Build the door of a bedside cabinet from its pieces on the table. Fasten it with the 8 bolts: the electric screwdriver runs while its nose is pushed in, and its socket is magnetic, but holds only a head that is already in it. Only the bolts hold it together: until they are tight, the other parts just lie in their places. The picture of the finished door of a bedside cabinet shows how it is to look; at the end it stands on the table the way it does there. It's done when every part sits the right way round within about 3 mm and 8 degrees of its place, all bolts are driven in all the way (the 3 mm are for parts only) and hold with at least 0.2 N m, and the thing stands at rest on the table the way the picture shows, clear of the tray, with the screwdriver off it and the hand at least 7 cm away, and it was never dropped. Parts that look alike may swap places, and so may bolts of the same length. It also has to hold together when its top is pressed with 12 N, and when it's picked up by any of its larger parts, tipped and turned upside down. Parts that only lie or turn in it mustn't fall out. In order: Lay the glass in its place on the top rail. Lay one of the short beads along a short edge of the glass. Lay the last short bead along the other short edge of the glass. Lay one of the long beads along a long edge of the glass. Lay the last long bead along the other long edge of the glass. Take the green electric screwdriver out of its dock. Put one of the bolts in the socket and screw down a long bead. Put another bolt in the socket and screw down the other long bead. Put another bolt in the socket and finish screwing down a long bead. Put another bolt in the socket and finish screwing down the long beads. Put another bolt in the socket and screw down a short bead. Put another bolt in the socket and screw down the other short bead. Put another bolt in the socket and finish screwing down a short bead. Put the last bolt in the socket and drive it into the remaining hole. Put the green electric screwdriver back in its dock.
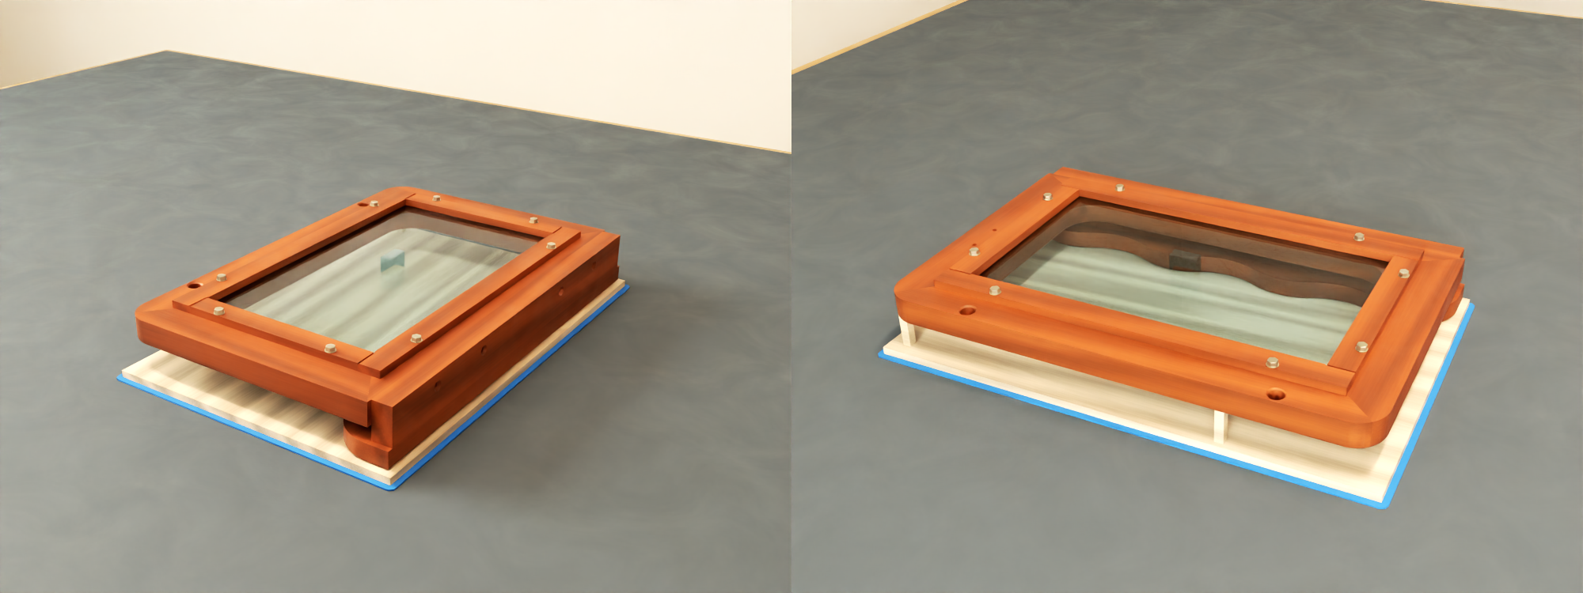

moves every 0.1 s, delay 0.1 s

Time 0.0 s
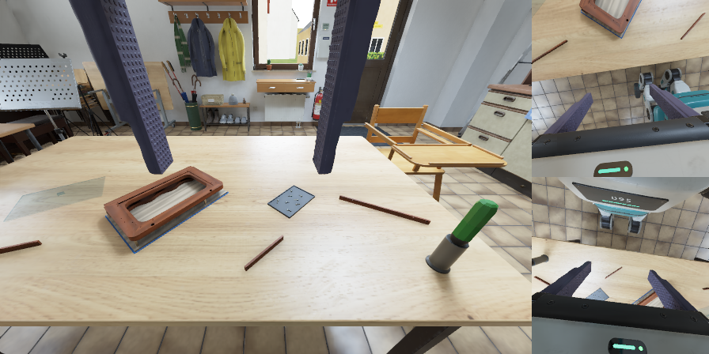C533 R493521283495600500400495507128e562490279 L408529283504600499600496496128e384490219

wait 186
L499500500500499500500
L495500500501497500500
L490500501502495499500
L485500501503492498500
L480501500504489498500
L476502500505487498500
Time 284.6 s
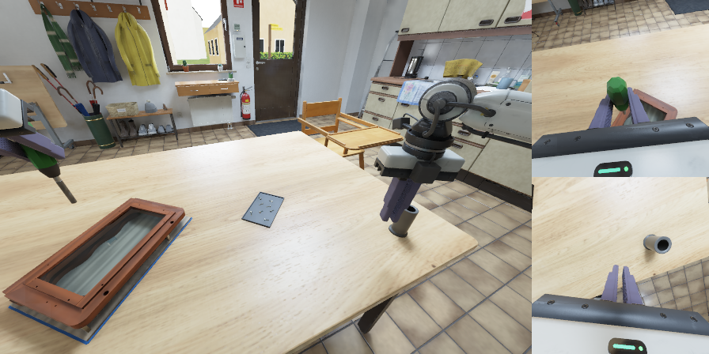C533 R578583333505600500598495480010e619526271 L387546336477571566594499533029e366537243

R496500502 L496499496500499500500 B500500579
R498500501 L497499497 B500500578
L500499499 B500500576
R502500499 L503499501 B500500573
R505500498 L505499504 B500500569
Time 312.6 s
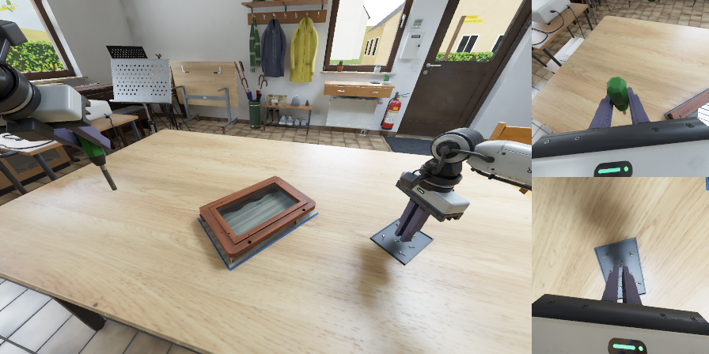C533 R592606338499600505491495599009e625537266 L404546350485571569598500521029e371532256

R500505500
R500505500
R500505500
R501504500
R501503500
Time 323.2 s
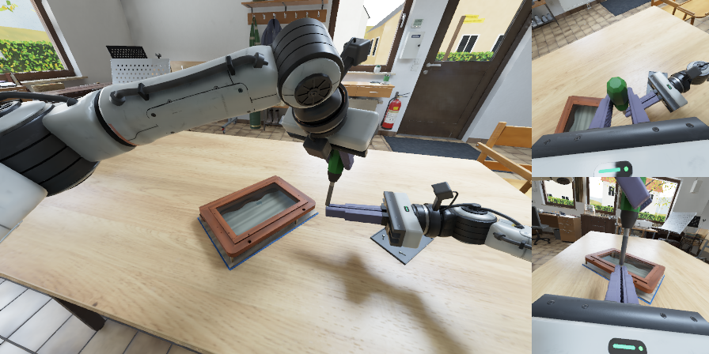C533 R542581340409517538540506592002e633552249 L541552341549570551573500431029e439524298

L499506500
R500498500501500501500 L500508500
hold
L500503499
L500499499499500501500
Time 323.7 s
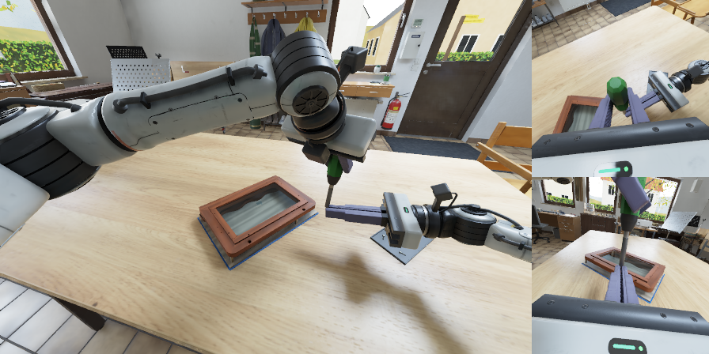C533 R542582340409517539540505592003e633552249 L540553341549570551573500431029e438525298

L500497499
hold
hold
L500501499
hold
R500499500
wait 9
R500499500500501500514
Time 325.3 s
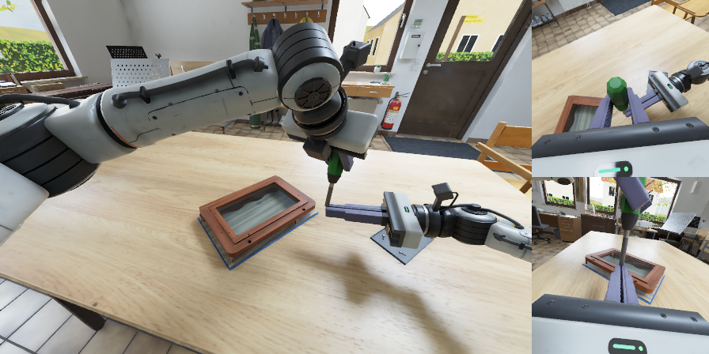C533 R542581340409517538540505592002e634552249 L540552341549571551573500431029e439525298

R500499500500501500509 L500500500
L500499500
L500498501
hold
hold
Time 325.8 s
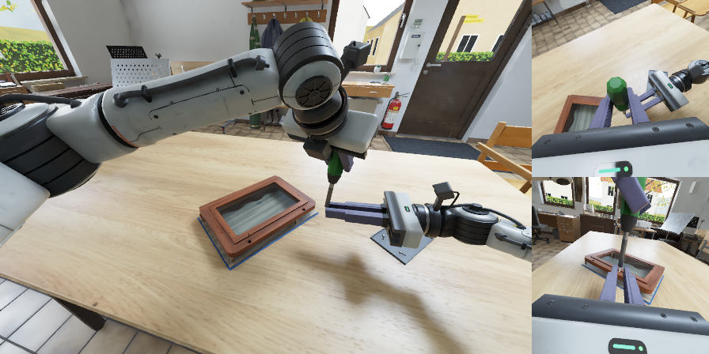C533 R542581340409516539540505591011e634552248 L540553341549571551573500431029e439525298

hold
hold
L500497499
L500495499
L500493499e500493499
L500490500
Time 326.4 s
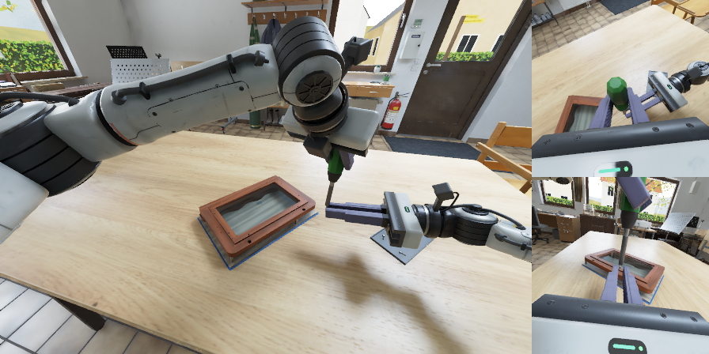C533 R542581340409517539540505591011e634552248 L541551341549571551572499431029e439524298

L499487500
L500486500
R500500500 L500487500
L500492499501500500500
L500495500
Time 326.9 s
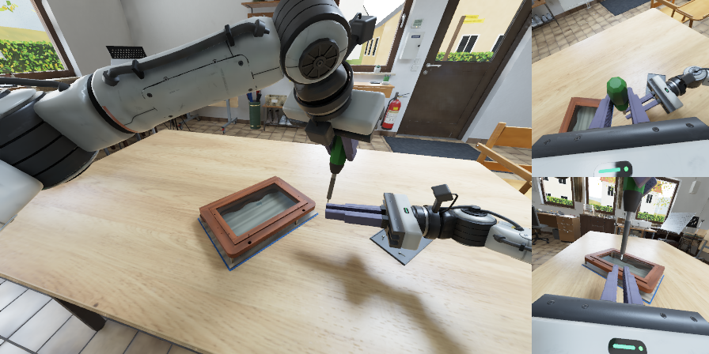C533 R542582340409517539540505591011e634553249 L540546341549571551572500431029e440521297

hold
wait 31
L499499500
R507499497 L493499502
R516497495500499500503 L485499505
R528496494504498494500 L472498510
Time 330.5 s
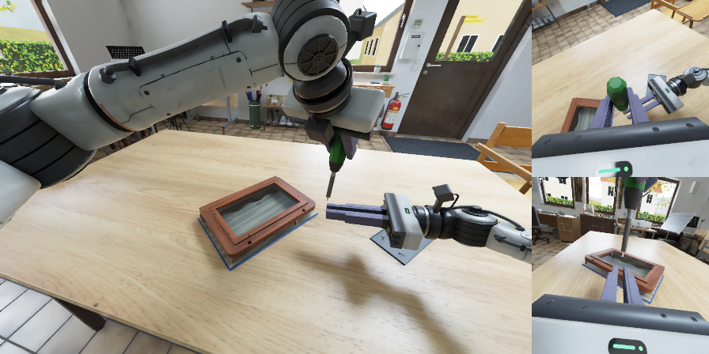C533 R544581339409517539540505591011e634552247 L538545342549571551573500431029e437521297

R538496494509496486500 L461498514499500500500
R540498499515492475500 L455500517e463507495
R539502506520488466496 L454502517
R539506509521483462500 L453504517
R539509509520479461500 L453506517
